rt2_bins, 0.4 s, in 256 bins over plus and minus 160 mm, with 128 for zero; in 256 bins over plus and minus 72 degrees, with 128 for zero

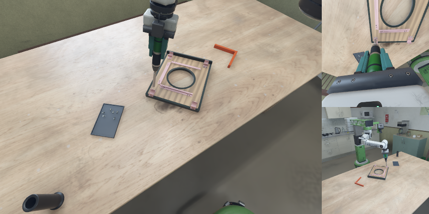R 865 -47 215, -2 15 -99, -69 -72 -10, 31. Base. Head -31 59. Camera 500 160 547, 44 -27 -86, -52 -85 0

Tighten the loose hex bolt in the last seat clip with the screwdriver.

0 128 137 131 120 129 128 254 128 128 128 128 128
